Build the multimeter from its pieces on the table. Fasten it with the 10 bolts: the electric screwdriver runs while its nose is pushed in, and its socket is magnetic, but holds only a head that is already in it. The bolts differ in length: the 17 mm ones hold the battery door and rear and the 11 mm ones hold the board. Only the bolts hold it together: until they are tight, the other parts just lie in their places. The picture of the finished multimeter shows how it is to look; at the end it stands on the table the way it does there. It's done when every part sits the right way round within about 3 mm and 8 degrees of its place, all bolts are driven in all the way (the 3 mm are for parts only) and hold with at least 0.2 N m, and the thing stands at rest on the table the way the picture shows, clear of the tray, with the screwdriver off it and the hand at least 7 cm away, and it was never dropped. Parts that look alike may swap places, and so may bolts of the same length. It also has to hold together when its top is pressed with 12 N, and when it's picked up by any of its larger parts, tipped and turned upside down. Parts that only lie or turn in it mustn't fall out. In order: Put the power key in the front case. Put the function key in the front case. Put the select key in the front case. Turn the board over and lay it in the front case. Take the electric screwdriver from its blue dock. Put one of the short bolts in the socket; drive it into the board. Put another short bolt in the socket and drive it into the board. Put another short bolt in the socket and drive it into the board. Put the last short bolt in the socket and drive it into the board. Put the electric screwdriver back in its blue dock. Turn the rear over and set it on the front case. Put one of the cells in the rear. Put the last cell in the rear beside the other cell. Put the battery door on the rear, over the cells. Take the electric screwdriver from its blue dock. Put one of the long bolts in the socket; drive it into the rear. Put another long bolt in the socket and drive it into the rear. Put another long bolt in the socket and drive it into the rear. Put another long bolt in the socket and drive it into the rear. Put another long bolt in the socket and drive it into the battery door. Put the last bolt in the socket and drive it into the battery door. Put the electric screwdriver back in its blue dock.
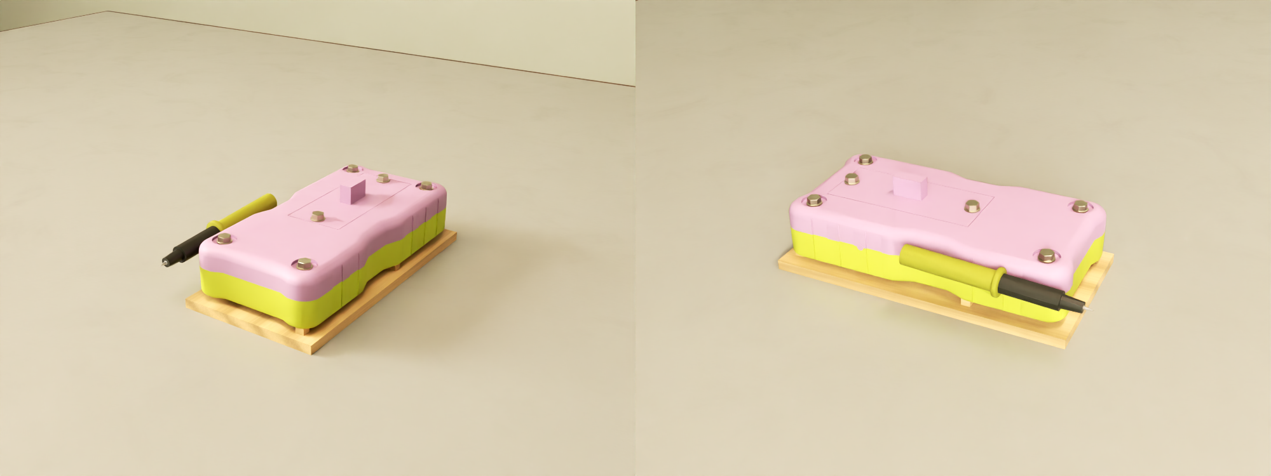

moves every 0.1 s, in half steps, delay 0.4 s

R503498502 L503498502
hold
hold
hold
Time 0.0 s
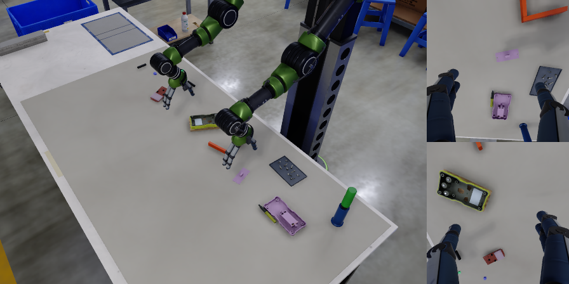C546 R463762575500600500421500439126t500425646i512574647m488574647e514675613 L530761487501600500579500561126t500575645i512426647m488426647e581675526

hold
hold
R503496502
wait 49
B500499500
B500493500
B500481499
B499468498
B499457497
B499448496
B499441496
L502496504 B499437496
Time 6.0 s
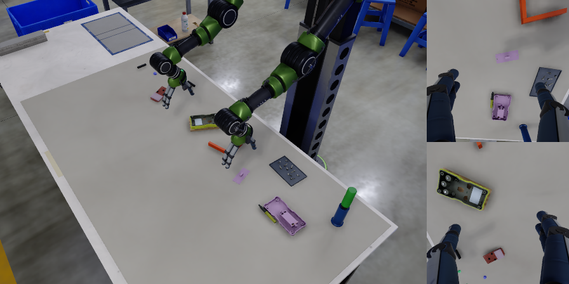C546 R461761578499600500421500439126t500425646i512574647m488574647e509675619 L528762490500600500579500561126t500575645i512426647m488426647e576675531

B499437496
B499441496
B499446497
B499454497
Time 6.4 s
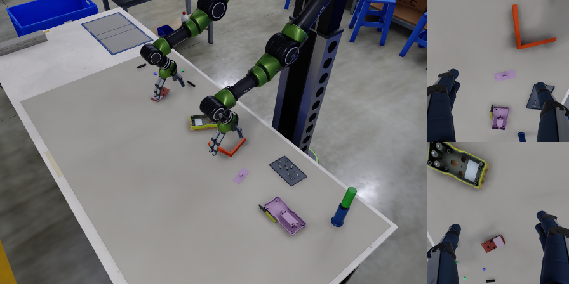C546 R446762599500600500420500440126t500425646i512574647m488574647e496675639 L513761510501600500580500560126t500575645i512426647m488426647e562675551

B499464497
B500477498
B500489499
hold
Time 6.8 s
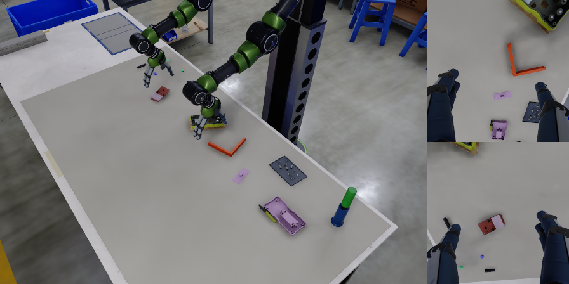C546 R432762620500600500419500441126t500425646i512574647m488574647e482675659 L497761531501600499581500559126t500575645i512426647m488426647e548675570

hold
hold
hold
hold
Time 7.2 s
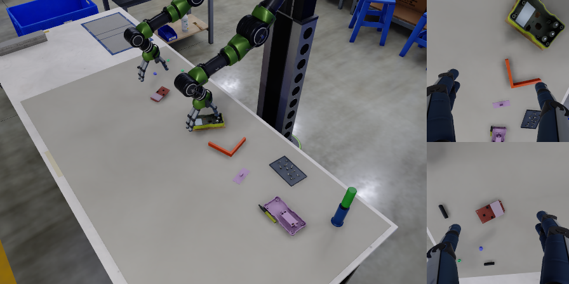C546 R427762627500600500419500441126t500425646i512574647m488574647e479675664 L492761538501600499581500559126t500575645i512426647m488426647e544675575

hold
hold
hold
hold
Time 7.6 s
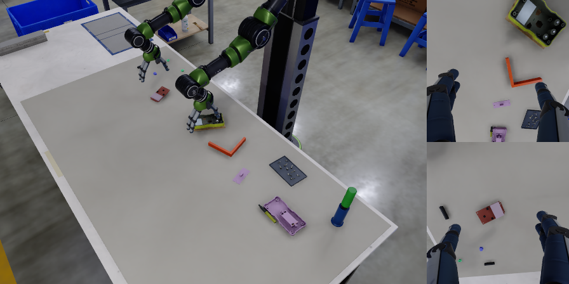C546 R428761626500600500419500441126t500425646i512574647m488574647e479675664 L493761537500600500581500559126t500575645i512426647m488426647e544675575

hold
hold
hold
hold
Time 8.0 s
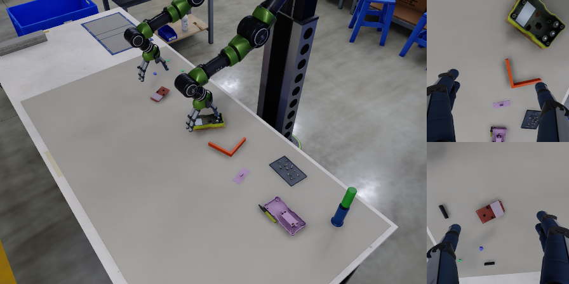C546 R427762627500600500419500441126t500425646i512574647m488574647e479675664 L492761538501600500581500559126t500575645i512426647m488426647e544675575

R503502502e494496495 L503502502e494496495
R503514502e494508495 L503514502e494508495
R503532502e494526495 L503532502e494526495
R503548502e494546495 L503548502e494546495
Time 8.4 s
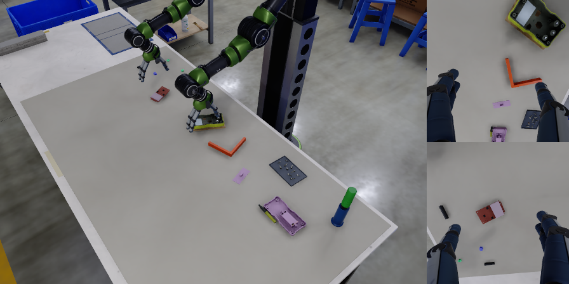C546 R427762627500600500419500441126t500425646i512574647m488574647e479675664 L492761537501600500581500559126t500575645i512426647m488426647e544675575

R502562501e495560496 L502562501e495560496
R502570501e495570496 L502570501e495570496
R503574502e495576496 L502574501e495576496
R503570502e494578495 L502570501e494578495
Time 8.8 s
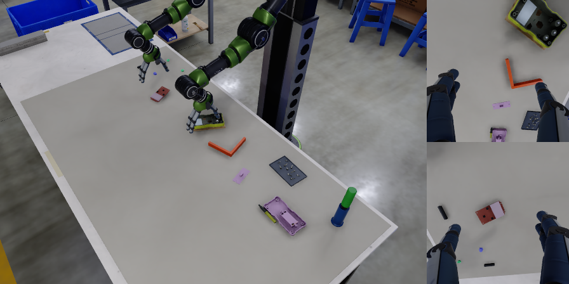C546 R427765627500600500419500441126t500425646i512574647m488574647e479679664 L492765537501600500581500559126t500575645i512426647m488426647e544679575

R502562501e494576495 L502562501e494576495
R500550500e492568494 L502550501e492568494
R500534500e492552494 L500534500e492554494
Re492532494 L500516500e492534494
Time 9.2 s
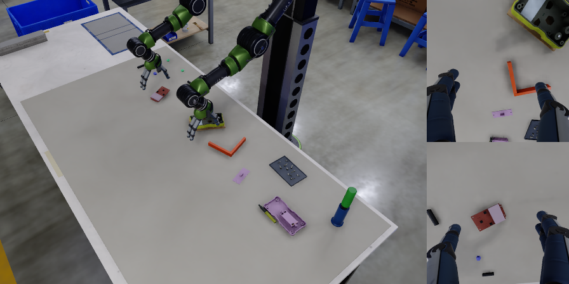C546 R427778627499600499419498441126t500425646i512574647m488574647e479690664 L492777538499600499581501559126t500575645i512426647m488426647e544690575

hold
hold
hold
hold
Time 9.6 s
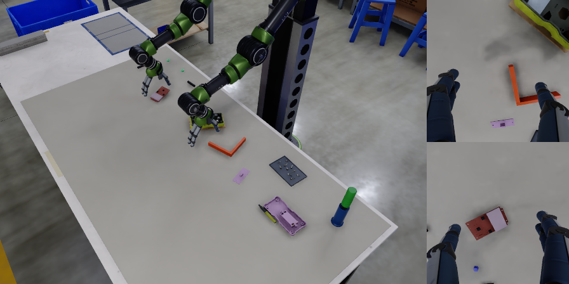C546 R427786627499600499419499441126t500425646i512574647m488574647e479699664 L492786538500600499581501559126t500575645i512426647m488426647e544699575

hold
hold
hold
R502498501t500503500i500497500m500497500
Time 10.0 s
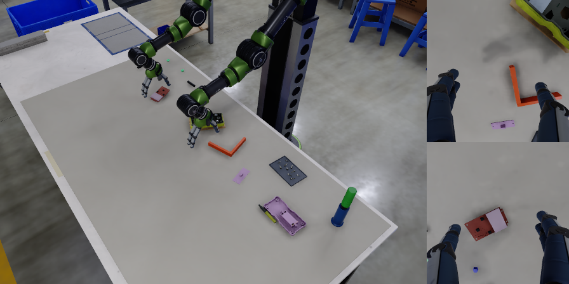C546 R427786627500600500419500441126t500425646i512574647m488574647e479700664 L492786537501600500581500559126t500575645i512426647m488426647e544700575

R492502507496496505500t500512500i500489500m500489500
R480508512494490511500i500489500m500489500
R466514534490482515500t500511499i500489499m500489499
R458516556491472518500t500511499i500490499m500490499
R460516583495466513500t500511500i500489500m500489500
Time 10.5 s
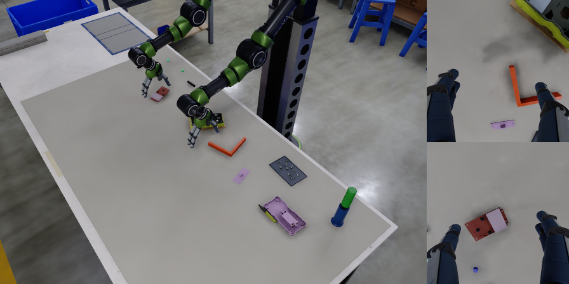C546 R427787627500600500419500441126t500427646i512571647m488571647e479700664 L492786537501600500581500559126t500575645i512426647m488426647e544700575

R467516601498462509500t500512500i500488500m500488500
R479514611503462502500t500513497i500487498m500487498
R490514614508462499500t500512493i500488493m500488493
R498508616511466493500t500513486i500487487m500487487
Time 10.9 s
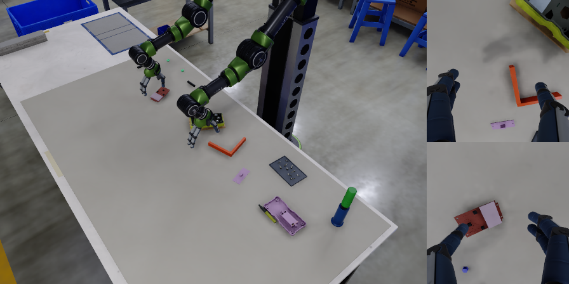C546 R421789633492599494427490432096t500443645i512556646m488556646e482706671 L492786537501600500581500559126t500575645i512426647m488426647e544700575

R504506615512468491500t500512487i500488487m500488487
R506506616510470490500t500511491i500489491m500489491
R507510617509470492500t500501500i500501500m500501500
R500512614507468495500t500508496i500495497m500495497
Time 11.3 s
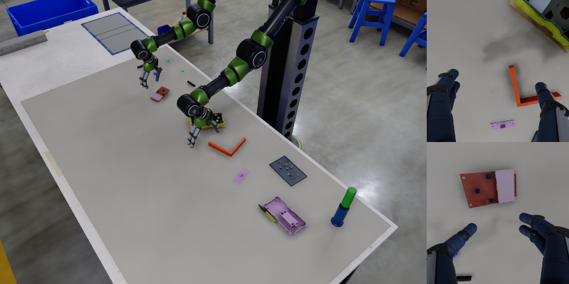C546 R417792652492599494445490417064t500459641i512540642m488540642e486712680 L492786538501600500581500559126t500575645i512426647m488426647e544700575

R493516609505468497500t500517491i500487494m500487494
R491514589503472500500t500523486i500481491m500481491
R491510567502480501500t500515492i500487495m500487495
R496504538t500489507i500506504m500506504
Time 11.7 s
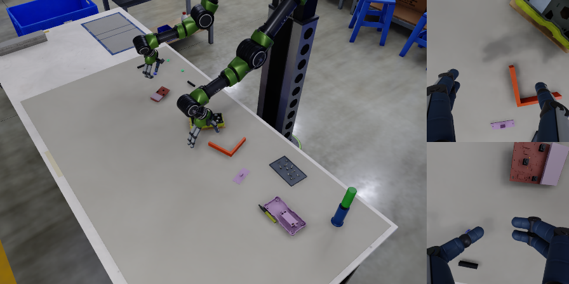C546 R418793672499600498461498408044t500469631i512530633m488530633e490716688 L492786537501600500581500559126t500575645i512426647m488426647e544700575

R499500514500496500500
Ri500510504m500510504
hold
hold
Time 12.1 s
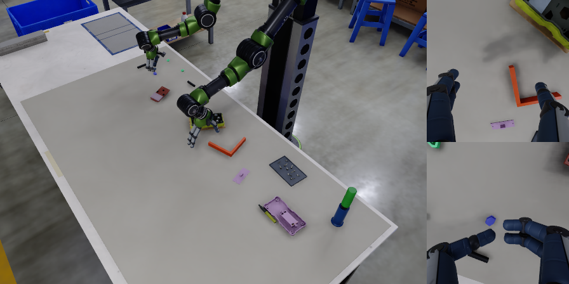C546 R416796687500600499476499403007t500490620i512514625m488514625e493718692 L492786538501600500581500559126t500575645i512426647m488426647e544700575

R502498501
hold
hold
hold
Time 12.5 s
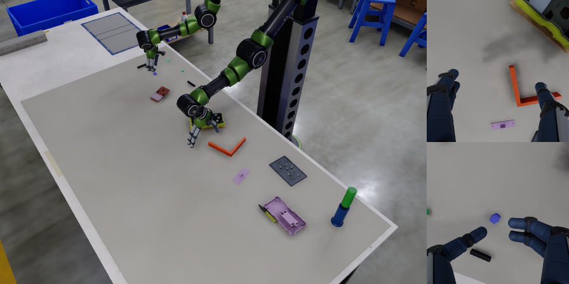C546 R416796688500600499477499403034t500474630i512525630m488525630e493718692 L492786537501600500581500559126t500575645i512426647m488426647e543700575

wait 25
R503496500
R501486498
R502474497
R502452497
R504440501
R504438501
R503450502
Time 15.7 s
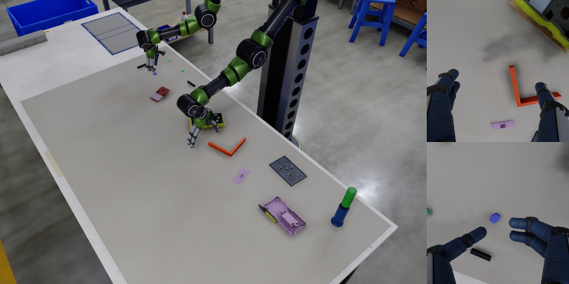C546 R415794688500600499477499403034t500474630i512525630m488525630e493718692 L492786538501600500581500559126t500575645i512426647m488426647e543700575

R503470500
hold
hold
hold
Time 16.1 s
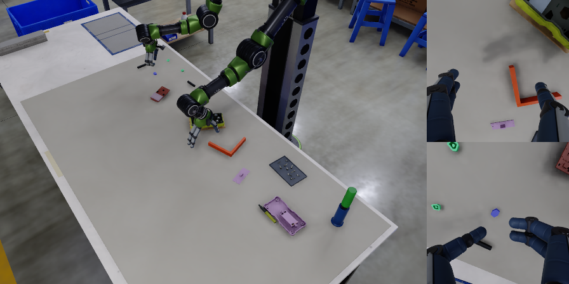C546 R416785688500600499477499403034t500474630i512525630m488525630e495719693 L492786538501600500581500559126t500575645i512426647m488426647e543700575

R502498501
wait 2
B500497500
B500490500
B500481500
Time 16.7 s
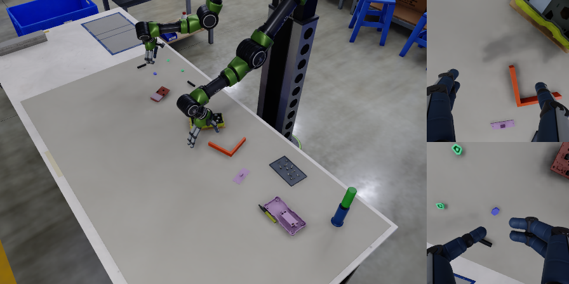C546 R416783688500600499477499403034t500474630i512525630m488525630e495719693 L492786537501600500581500559126t500575645i512426647m488426647e543700575

B500472500
B500463501
B501455501
B501449501
B501444500
